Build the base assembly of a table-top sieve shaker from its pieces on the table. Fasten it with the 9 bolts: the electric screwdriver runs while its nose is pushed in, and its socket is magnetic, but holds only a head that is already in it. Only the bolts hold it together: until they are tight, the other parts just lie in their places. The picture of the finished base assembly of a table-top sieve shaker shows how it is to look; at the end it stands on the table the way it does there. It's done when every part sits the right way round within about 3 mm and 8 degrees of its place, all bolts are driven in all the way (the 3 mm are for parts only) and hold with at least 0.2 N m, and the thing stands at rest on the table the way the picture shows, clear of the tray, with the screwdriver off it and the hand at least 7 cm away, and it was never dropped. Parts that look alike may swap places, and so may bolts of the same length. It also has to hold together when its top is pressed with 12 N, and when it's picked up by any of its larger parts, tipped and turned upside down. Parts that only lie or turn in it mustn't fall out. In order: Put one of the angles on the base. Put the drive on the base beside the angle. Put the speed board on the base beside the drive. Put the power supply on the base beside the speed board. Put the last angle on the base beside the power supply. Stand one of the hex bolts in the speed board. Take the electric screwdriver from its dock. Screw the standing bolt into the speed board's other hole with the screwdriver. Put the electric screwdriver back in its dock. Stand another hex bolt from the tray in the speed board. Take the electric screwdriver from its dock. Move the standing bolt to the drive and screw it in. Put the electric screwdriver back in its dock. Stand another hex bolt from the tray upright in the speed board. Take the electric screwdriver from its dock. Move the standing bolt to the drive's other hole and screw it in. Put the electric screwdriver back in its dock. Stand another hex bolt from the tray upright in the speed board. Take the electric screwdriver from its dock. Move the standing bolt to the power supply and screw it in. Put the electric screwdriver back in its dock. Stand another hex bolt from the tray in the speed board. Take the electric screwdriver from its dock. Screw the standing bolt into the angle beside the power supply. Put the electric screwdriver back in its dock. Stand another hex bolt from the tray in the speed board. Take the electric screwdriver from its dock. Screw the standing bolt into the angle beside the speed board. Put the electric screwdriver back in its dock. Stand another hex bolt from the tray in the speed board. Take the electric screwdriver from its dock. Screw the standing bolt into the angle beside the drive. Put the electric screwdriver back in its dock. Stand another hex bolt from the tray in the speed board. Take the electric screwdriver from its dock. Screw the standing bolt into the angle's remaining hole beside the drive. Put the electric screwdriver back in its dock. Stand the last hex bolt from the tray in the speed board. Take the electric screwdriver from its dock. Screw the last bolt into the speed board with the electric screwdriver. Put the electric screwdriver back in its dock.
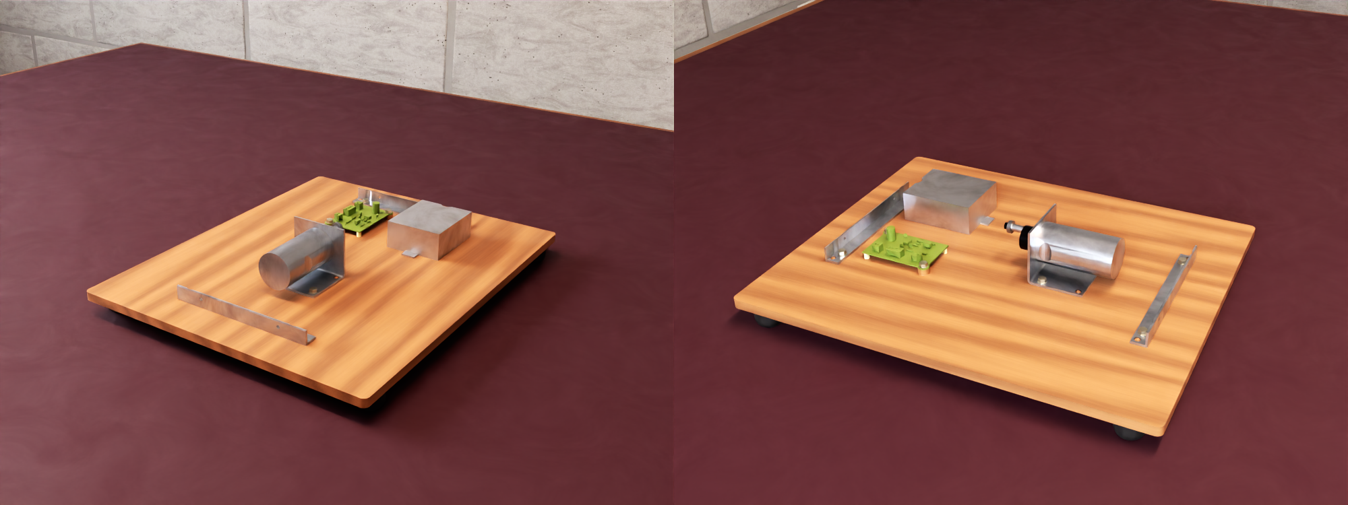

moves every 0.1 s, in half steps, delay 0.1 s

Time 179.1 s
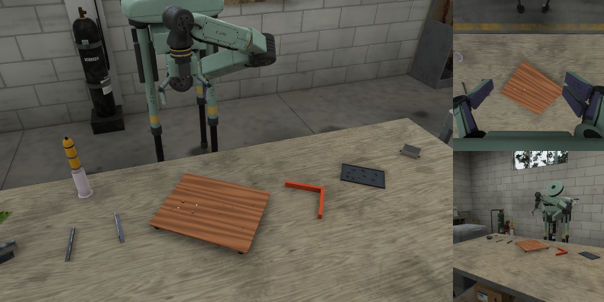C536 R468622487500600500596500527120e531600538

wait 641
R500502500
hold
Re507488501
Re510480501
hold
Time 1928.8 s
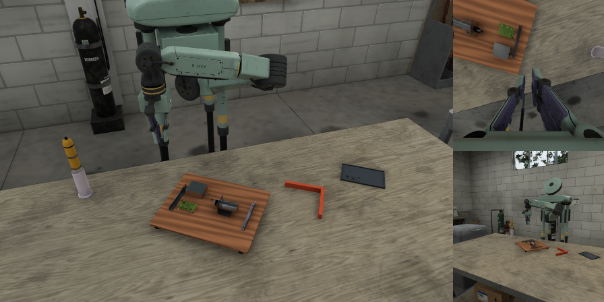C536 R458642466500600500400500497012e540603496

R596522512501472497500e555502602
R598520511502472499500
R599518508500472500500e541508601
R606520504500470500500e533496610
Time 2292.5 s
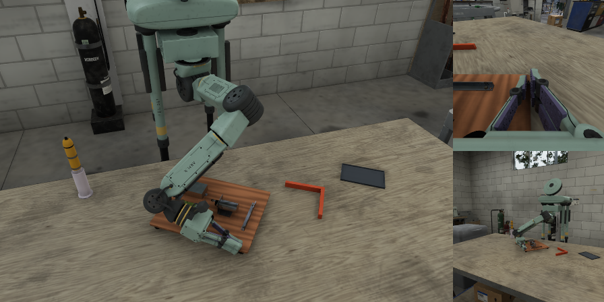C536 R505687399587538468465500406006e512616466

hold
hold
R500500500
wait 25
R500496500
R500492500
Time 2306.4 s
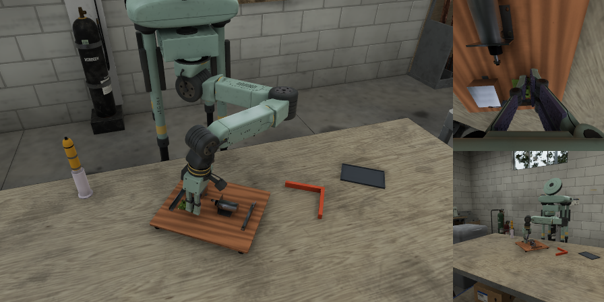C536 R475684432485599503461496408006e546630496

hold
hold
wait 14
R501502502
R500504500
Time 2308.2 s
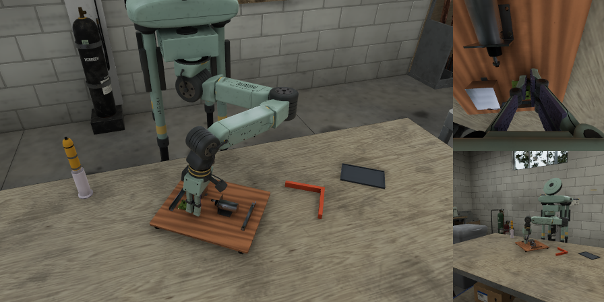C536 R475685432485599502461496408006e546631496

R500506500500500500500
hold
hold
hold
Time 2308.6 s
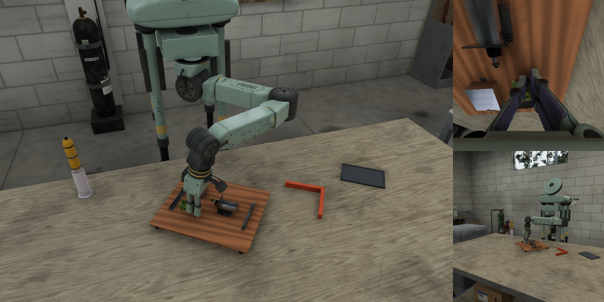C536 R475685432485599502461496408006e546631496

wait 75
R500502500500500500515
R500502500500500500505
hold
hold
hold
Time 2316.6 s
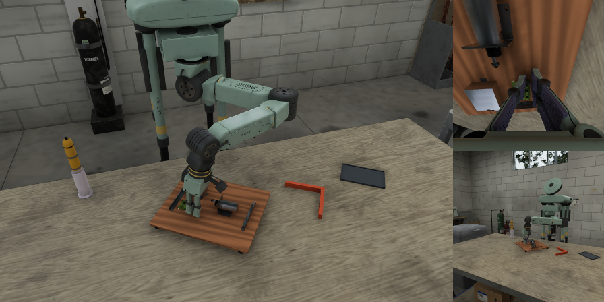C536 R475685432485599502461496408010e546631496

R500498500
R500492500
R501486502
R501484502
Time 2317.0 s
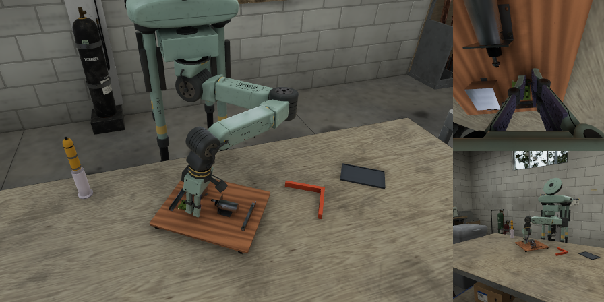C536 R475684432485599502461496408011e546630496

R500484500
R499488498
R497492499
R498494501
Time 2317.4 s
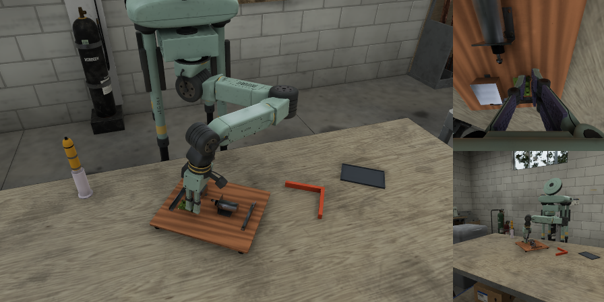C536 R475681432485599502461496408011e546629496

R500498500
hold
hold
hold
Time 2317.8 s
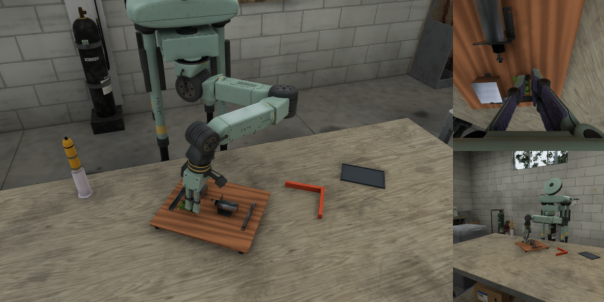C536 R475681432485599502461496408011e546628496

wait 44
R500496500
R500494500
R497486502500504500500
R491476505500508500500
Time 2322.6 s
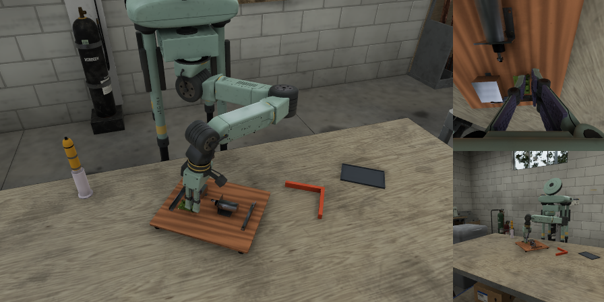C536 R474679432485599502460496408011e546628496

R478466510499516498500
R462462519501528497540
R443464525500540496540
R424466529498548497540e464484453
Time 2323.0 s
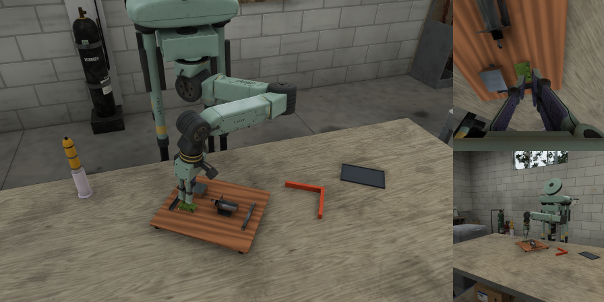C536 R466671436487599505442496418019e542623492

R414470535498552497537
R413474538498554497500
R408476541498554497500
R405476543498554497500
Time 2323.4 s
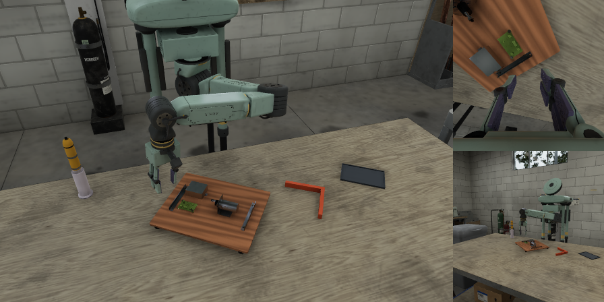C536 R444665446493600507412497453056e532619480

R405476543498554497500e431486443
R403478544496554498500
R403478544497554499500
R405478543497552499500
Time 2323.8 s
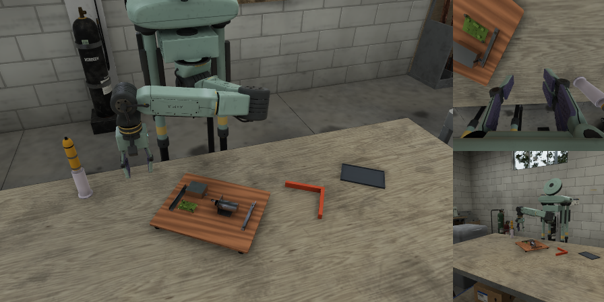C536 R426660455498600506401499487056e515615468

R405480543496554500500
R406480542496554500500
R410476540496554500500
R411472541497554502500e406490473
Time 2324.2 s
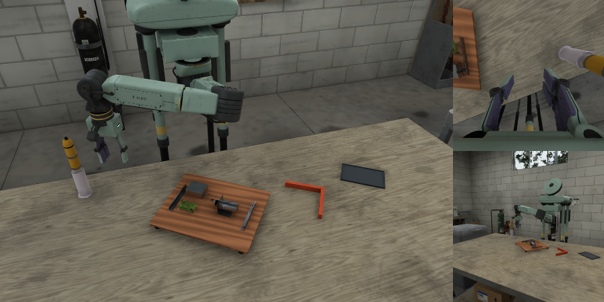C536 R406655464501600503404500528056e494611460

R419474539497548502500
R426480532497542502500
R444486523497534502500
R462490515498522501500
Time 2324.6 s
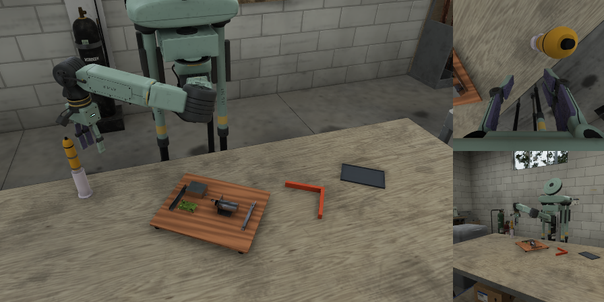C536 R390651471501600500418500558056e477608457

R481494506499510503500
hold
hold
R502502499500500500500
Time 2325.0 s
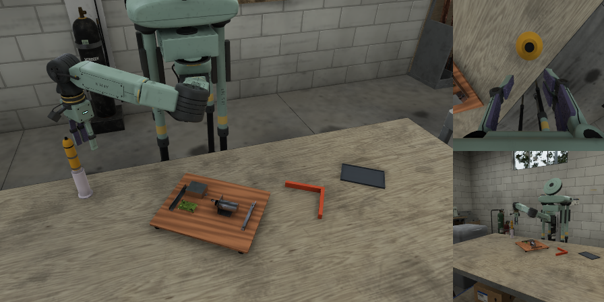C536 R388650472500600500421500561056e474608457

hold
R500500500
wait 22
R499500498
R493502492
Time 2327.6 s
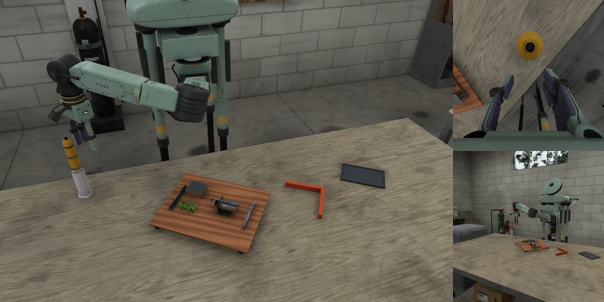C536 R387650472500600500421500561056e474608457

R488506486
R481508479
R476510470
R474512466
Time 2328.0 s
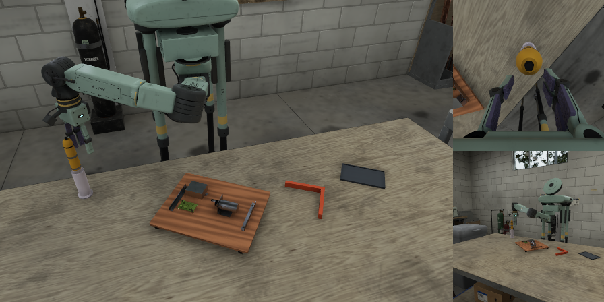C536 R384652468500600500421500562056e471609457

R477512467
R481506474
R485502481
R490500487e490508499
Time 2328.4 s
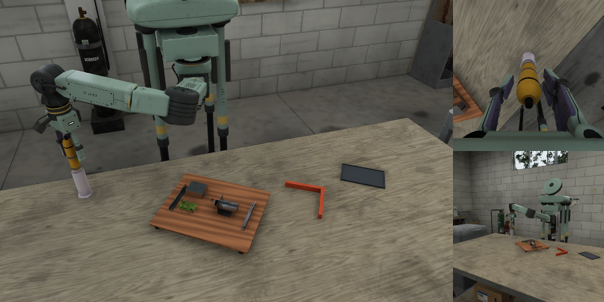C536 R379653462500600500421500562056e467610456

R493498492
R498498497
hold
R500500500500500500460
